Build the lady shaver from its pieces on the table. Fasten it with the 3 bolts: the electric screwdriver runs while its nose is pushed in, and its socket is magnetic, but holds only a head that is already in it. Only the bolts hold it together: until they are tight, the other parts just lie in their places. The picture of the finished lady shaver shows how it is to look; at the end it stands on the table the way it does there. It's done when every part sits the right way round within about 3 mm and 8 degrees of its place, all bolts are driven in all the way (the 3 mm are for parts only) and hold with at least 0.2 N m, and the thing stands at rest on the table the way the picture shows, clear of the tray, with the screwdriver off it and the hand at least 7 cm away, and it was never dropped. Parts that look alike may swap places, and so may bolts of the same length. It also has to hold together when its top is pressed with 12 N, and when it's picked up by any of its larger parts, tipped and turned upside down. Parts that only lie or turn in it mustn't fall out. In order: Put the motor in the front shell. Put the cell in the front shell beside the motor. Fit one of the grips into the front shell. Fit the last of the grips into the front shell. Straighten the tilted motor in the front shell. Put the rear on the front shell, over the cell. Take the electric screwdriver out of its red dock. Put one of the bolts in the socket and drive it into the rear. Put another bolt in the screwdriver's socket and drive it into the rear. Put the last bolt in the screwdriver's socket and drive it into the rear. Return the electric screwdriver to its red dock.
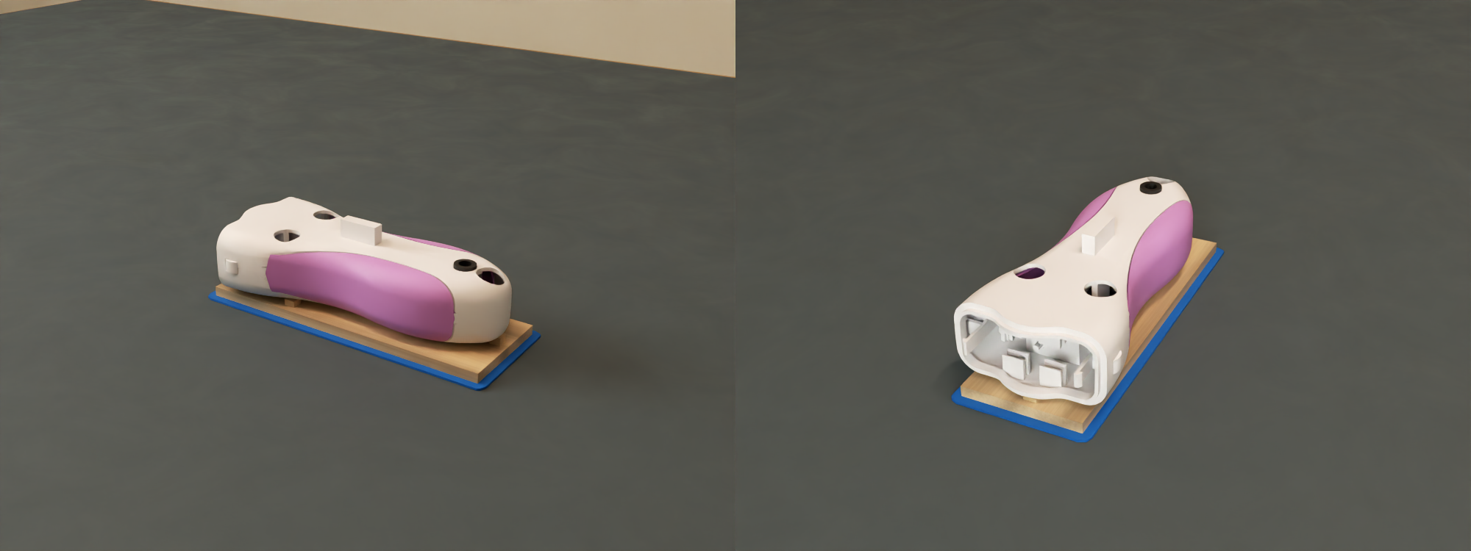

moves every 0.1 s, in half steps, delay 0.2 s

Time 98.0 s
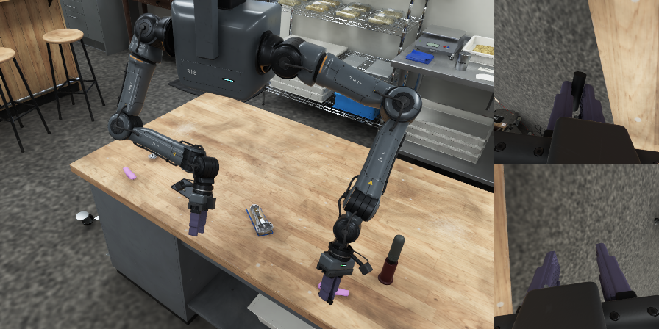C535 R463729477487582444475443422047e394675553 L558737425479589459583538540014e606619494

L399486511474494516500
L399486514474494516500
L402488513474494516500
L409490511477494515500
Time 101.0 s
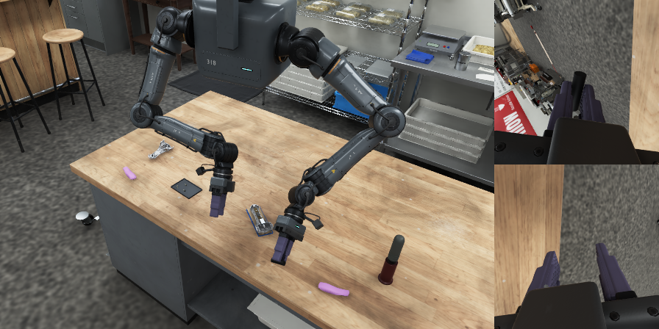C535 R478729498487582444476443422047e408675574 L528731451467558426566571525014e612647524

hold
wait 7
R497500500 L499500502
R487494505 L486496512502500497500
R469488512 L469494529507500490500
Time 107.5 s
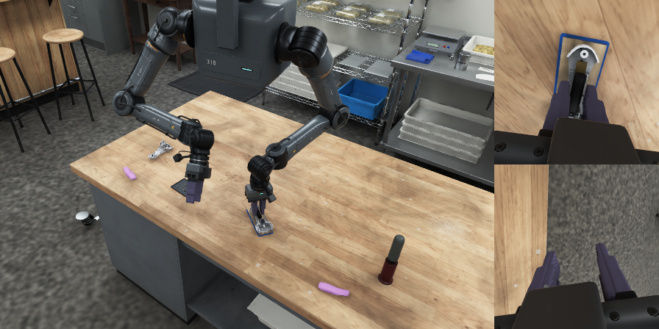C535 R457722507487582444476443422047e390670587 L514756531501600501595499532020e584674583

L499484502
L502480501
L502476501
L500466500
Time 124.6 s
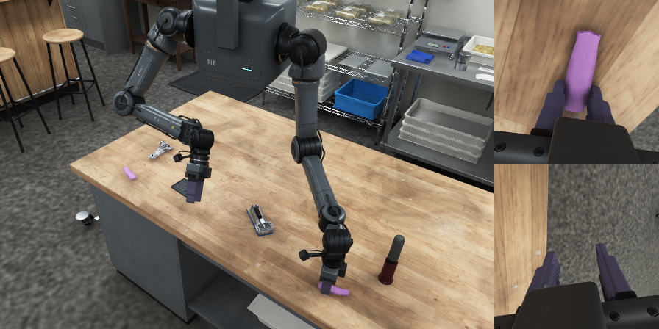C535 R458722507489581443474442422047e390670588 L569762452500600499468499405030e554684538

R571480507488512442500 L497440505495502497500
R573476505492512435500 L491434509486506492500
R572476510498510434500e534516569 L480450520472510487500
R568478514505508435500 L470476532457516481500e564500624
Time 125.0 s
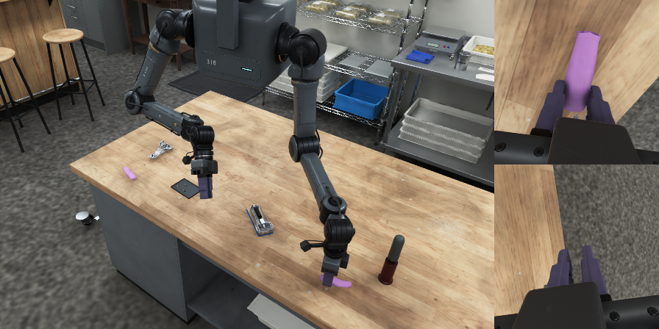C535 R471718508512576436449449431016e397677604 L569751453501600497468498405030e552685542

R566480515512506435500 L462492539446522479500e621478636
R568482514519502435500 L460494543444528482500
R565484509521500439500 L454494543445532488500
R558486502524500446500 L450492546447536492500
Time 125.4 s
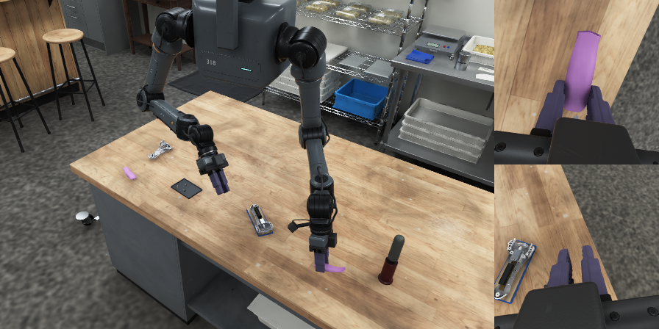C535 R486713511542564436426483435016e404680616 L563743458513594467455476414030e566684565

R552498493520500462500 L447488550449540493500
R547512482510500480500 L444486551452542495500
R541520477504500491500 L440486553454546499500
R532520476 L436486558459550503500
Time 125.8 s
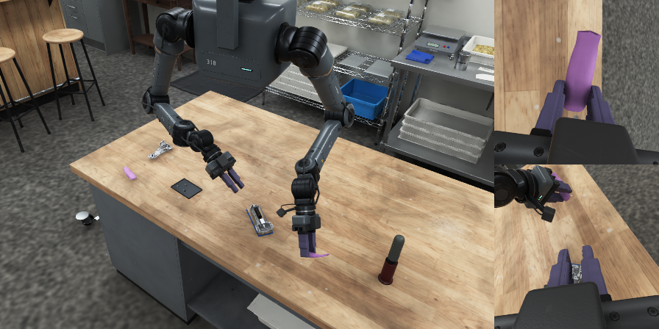C535 R499710511564553445427523436016e409682613 L553741468506572431433451444030e589672581

R519514484 L433486563464554506500
R507506493 L432486564469556512500
L432490567477558515500e554466470
L433494573483560517500
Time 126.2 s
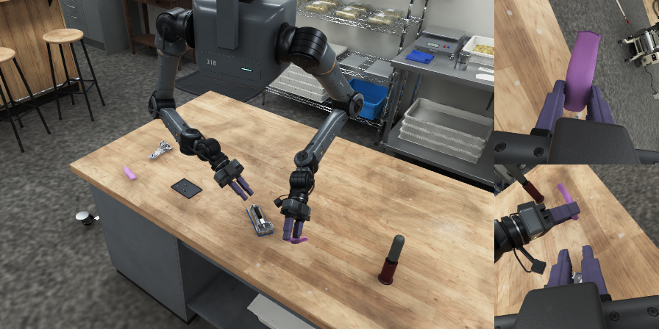C535 R506714507567551446428527437016e416684609 L538737480476547415421440489030e597663587

L434494575490562520500
L432494577496562522500
L435492574504556522500
L441490569509550521500
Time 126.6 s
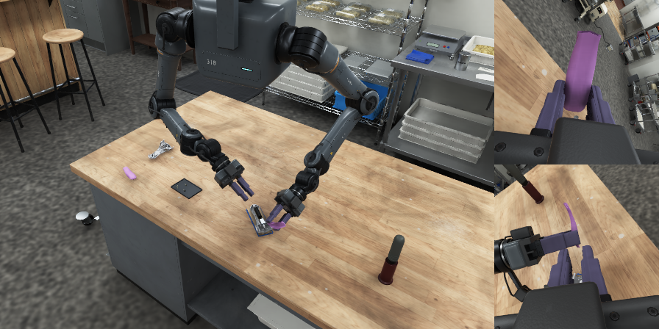C535 R506714506567551446428527436016e416684608 L523735496435530430434431531030e608657579

L452492557510542520500
L468496541510532514500
L483498524507518507500
hold
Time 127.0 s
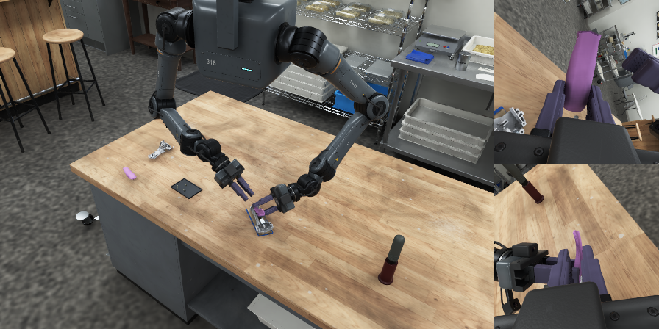C535 R506714506567551446428527437016e416684608 L510733511410520460462421547030e612656567

L499502502500502500500
hold
hold
hold
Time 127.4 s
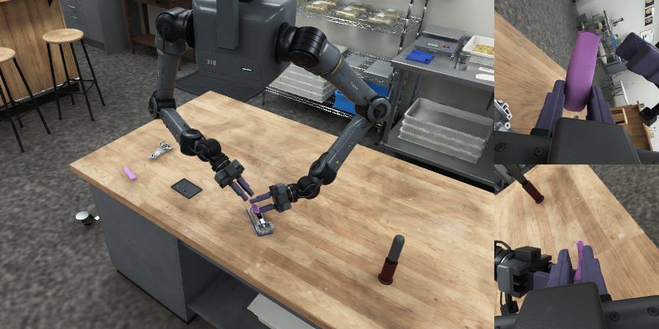C535 R506714507567551446428527437016e416684608 L507733514407518468468418548030e612656564

hold
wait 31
R506504495
R515510486
R518514481
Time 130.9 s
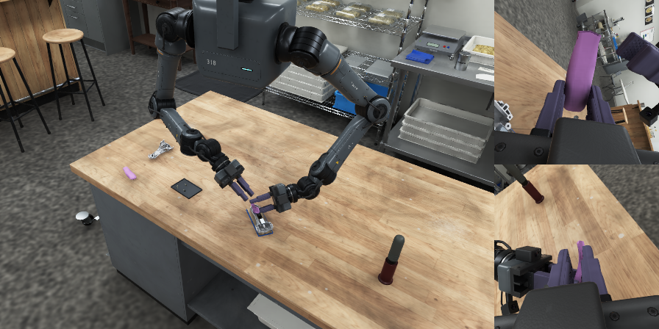C535 R506714506567551446428527436016e416684608 L507733514407518468468418548030e612656564

R518514481500500503500
R517514483
R519512484
R515512489
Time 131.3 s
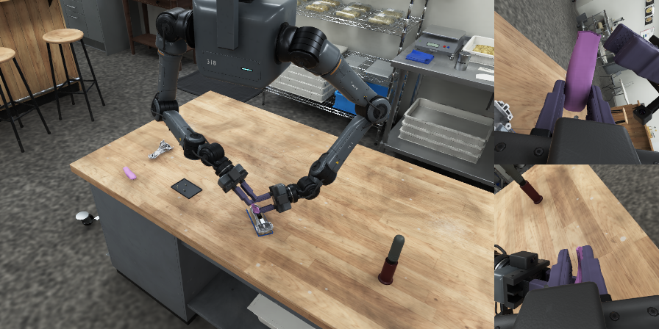C535 R510717503566552446427526436016e419685605 L507733514407518468468418548030e612656564

R510508493
R505506496
hold
hold
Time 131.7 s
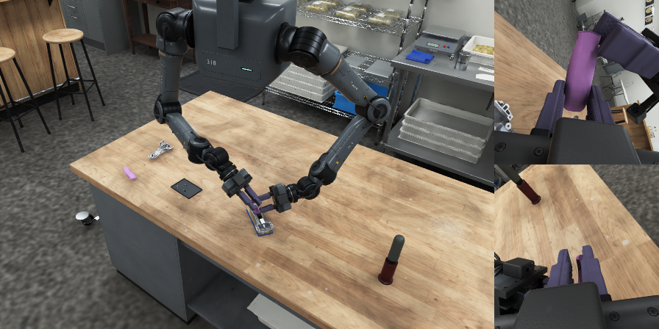C535 R513720500566552446427526436016e422685602 L507733514407518468468418548030e612656564

R500500500500500500496
hold
hold
hold
R500498500500500500497
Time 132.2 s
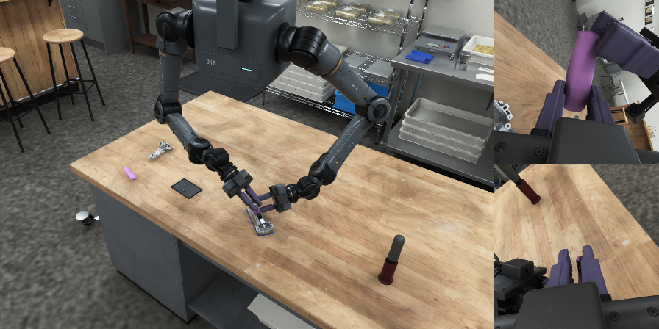C535 R513720500566552446427526436015e423685602 L507733514407518468468418548030e612656564

hold
R498500499500500500497
hold
hold
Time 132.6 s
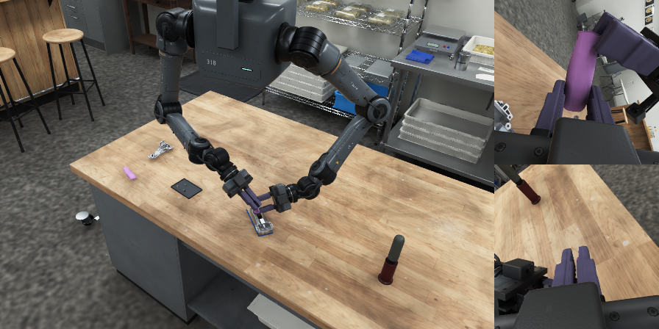C535 R513720500566552446427526436004e423685602 L507733514407518468468418548030e612656564

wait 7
L502500501500500500515
hold
R500500500
hold
hold
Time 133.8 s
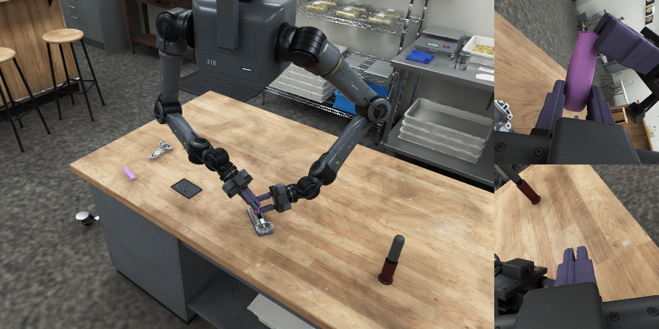C535 R513720500566552446427526436004e423685602 L507733514407518469468418548030e612656564

hold
L506498502
L518496506
L532494510
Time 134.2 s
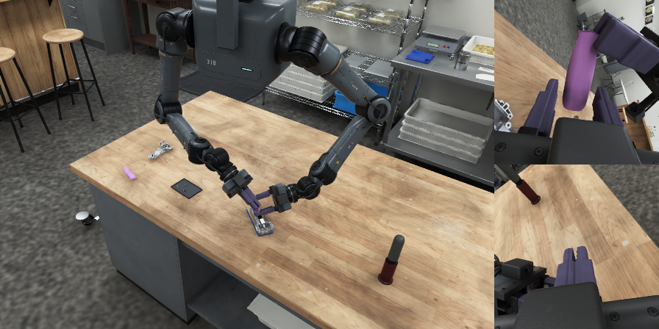C535 R513720500566552446427526436004e423685602 L508733514407518469468418548045e612656564

L540492514
L540494514
L535496510
L523496506
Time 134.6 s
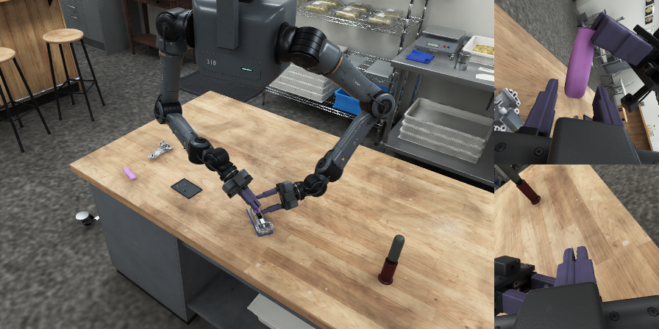C535 R513720500566552446427526436004e423685602 L515731516407518469468418548045e615652565

L509498501
hold
hold
hold
hold
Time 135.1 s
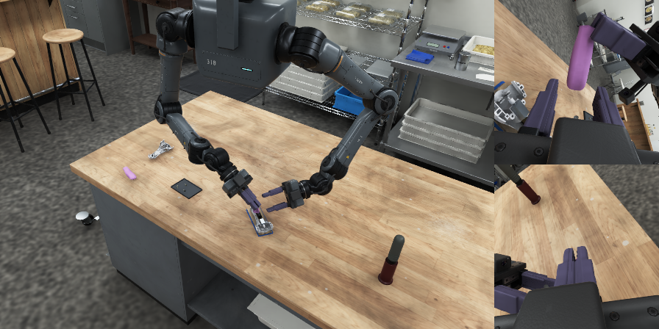C535 R513720500566552446427526436004e423685602 L519731518407518469468418548045e618649565

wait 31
L500498500500500500540
R487492498503498500500 L492492494495508494540
R470480498507494497500 L481482489486518485540
R448464490512490497500 L474474481479528478540
R432454488518486496500 L472470480472538470535
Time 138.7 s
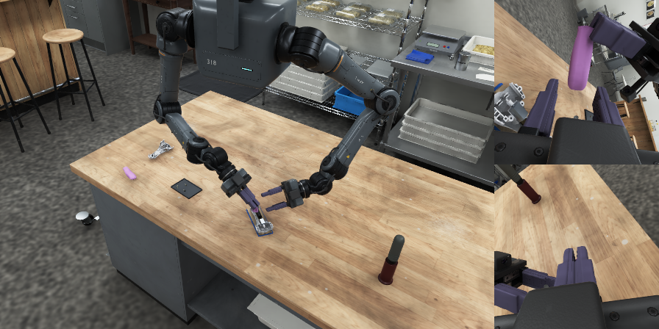C535 R511719500567553448428528436004e422685601 L518730517406520472467421552052e618648564

R438458505528480503500 L480470483469542468500
R454472526540476514500e458468408 L488470489467544467500
R496504544538482522500 L502474497468544465500
R539536552532490528500 L516478502468544465500
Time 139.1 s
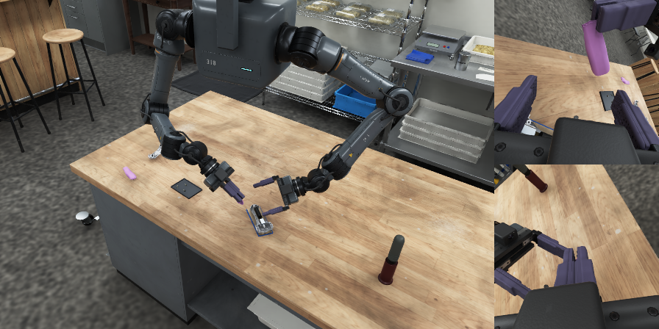C535 R498710500572561465436538434004e412682592 L512723513408538493470442576094e623640547

R568552553523494526500 L532486510468544465500
R573552545514498525500 L543490516468544465500
R571550538510502524500 L555492520468544465500
R572548534506502522500 L567494526468544465500
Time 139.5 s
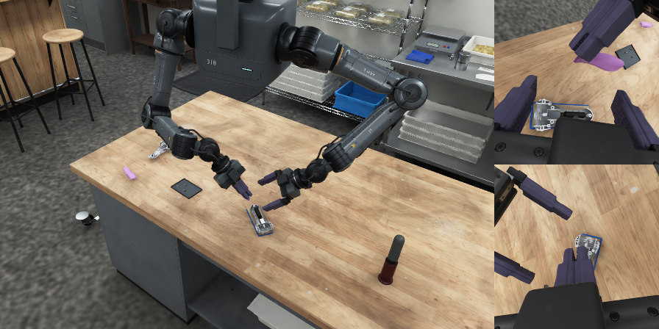C535 R508718511560579485433539437004e416679578 L517719515422562510488470595094e625627531

R562550527506502516500 L578500531470542466500
R546554521506502509500 L583508535471540469500
R528556515506502502500 L558526529479528478500
R517556510503502495500 L526542519489516487500
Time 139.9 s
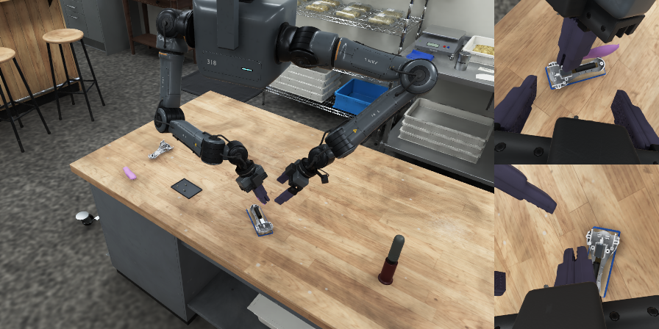C535 R522730518548587488426532441004e429680575 L533719521446583514515493599094e623608518

R507558505503500492500 L502544514
R499556502503500490500 L493536507500502497500
R498546499503500490500 L493520500
R494538501503500492500
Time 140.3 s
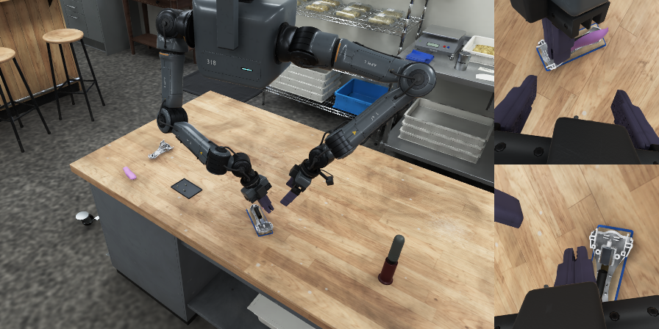C535 R525743519550586491427537442004e431681577 L538727525454588513526499596094e624610520

R498522499
R498508499500500497500
hold
hold
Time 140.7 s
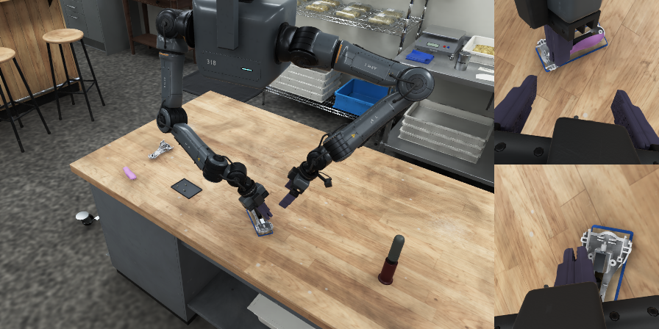C535 R525749519555583492429541443004e431681578 L538728525455588513526499596094e625615523

hold
hold
L500502500
hold
hold
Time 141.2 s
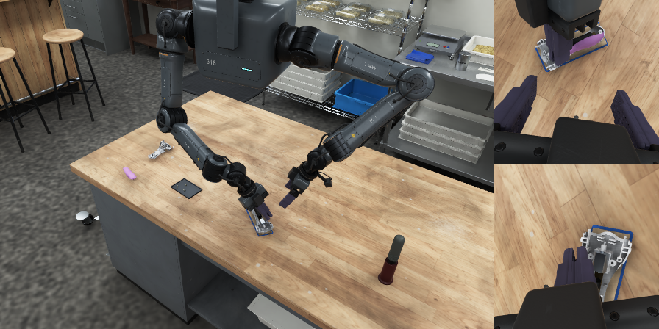C535 R525749519555583492429541443004e430681578 L538728525455588513526499596094e625615523

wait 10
R503502500
R504506498500502500500
R504512498
R503514500
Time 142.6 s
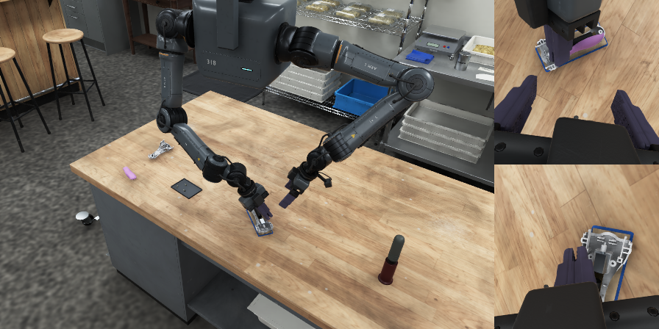C535 R525750519555583492429541443004e431681578 L538729525455588513526499596094e625616524

R501512498
R500510500
R500508500499500502500
R500506500498500506500
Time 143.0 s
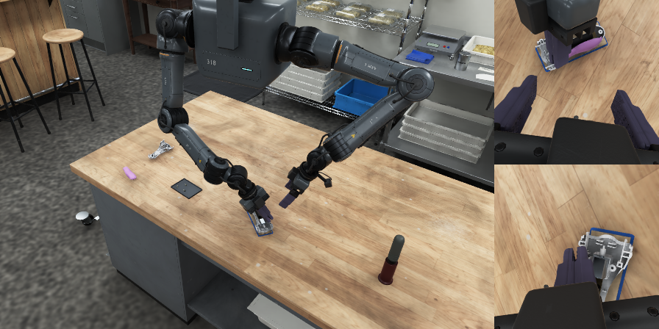C535 R526752519555583492429541443004e432681578 L538729525455588513526499596094e625616524

R501504498496500509500
R501502498495500511500
R500504500496500512500
R500504500496500512500
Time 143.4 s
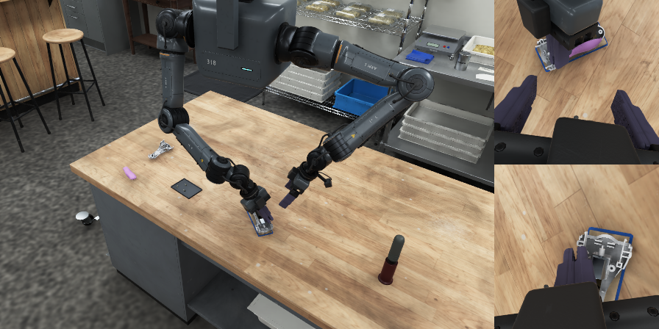C535 R526753519551586490427537442004e432681577 L538729525455588513526499596094e625616524

R500502500496500509500
hold
hold
hold
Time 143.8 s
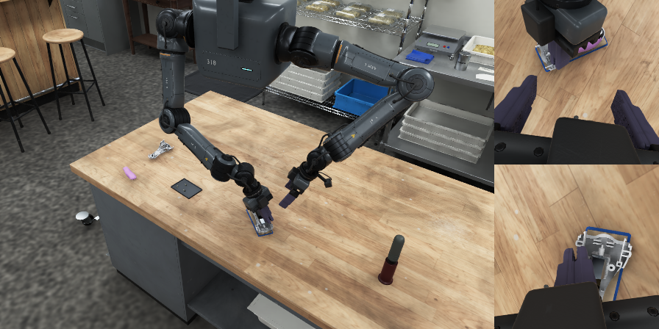C535 R526754519544589488424529441004e433681577 L538729525455588513526499596094e625616524

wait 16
R500500500500500500505
hold
hold
hold
hold
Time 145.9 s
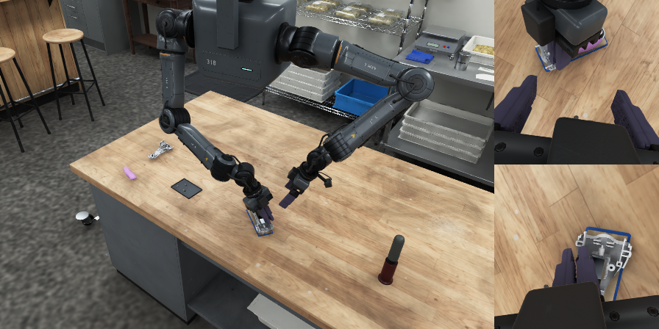C535 R526754519544589488424529441007e433681577 L538729525455588513526499596094e625616524

hold
R500496500500500500507
R499490502
R494482501
R496472502
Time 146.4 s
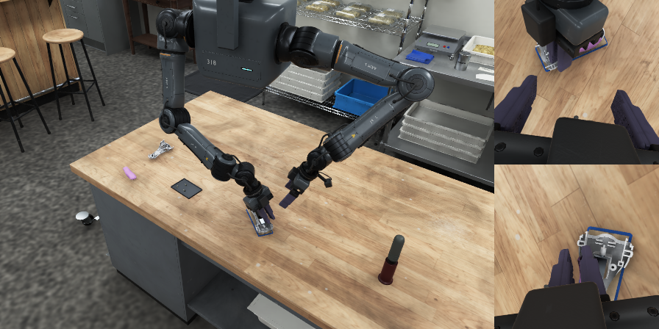C535 R526753519544589488424529441014e434681577 L538729525455588513526499596094e625616524

R502468501
R503470500e496498495
R501476498
hold
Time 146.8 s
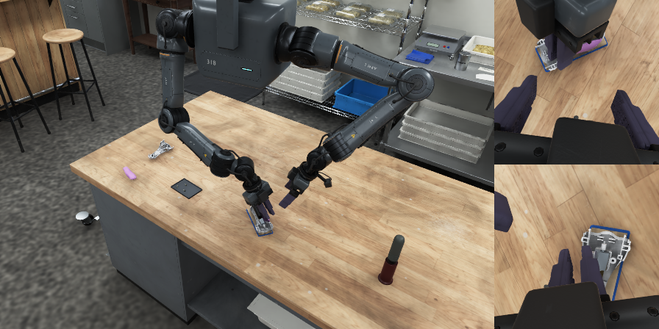C535 R526747520544589488424529441014e433681578 L538729525455588513526499596094e625616524

R500498500
hold
hold
hold
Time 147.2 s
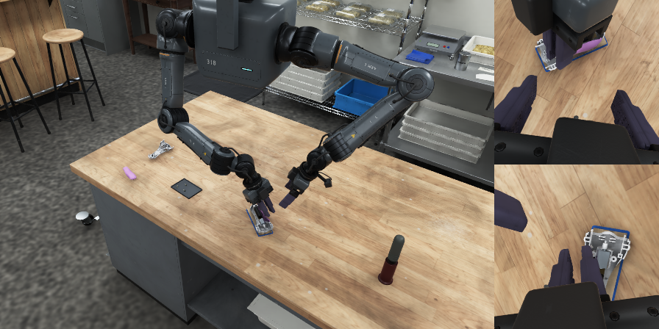C535 R526745519544589488424529441014e432681577 L538729525455588513526499596094e625616524

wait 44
R500500500500500500538
R488498503496494502500
R469492512494486505500
R443488521490474507500
R425484525484464508500
R412480533483460510500
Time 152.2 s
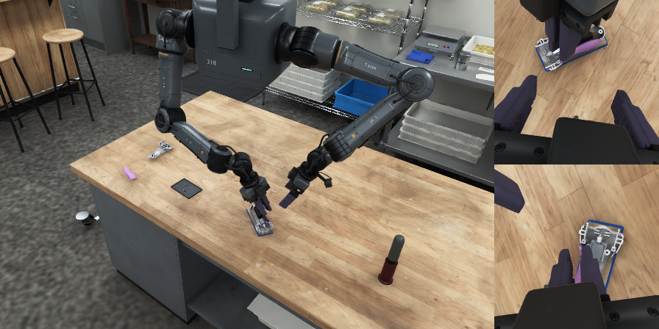C535 R521744521543590488429525435017e429681577 L538729525455588513526499596094e625616524

R406478538483458513500
R403480539483456513500
R404484537483454513500e411470510
R407486537483454513500
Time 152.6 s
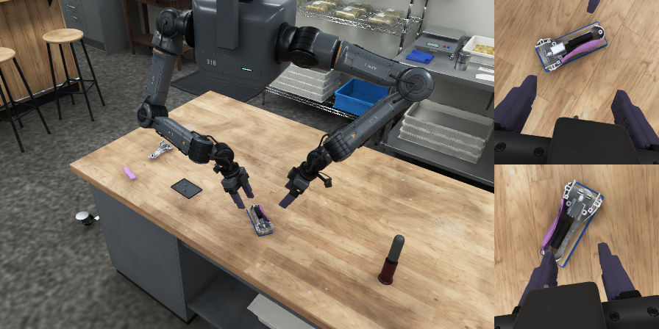C535 R501739529539591488451510413052e412678580 L538729525455588513526499596094e625616524

R410488539483454513500
R414490542485452511500
R414490537486452512500
R413490536486452512500
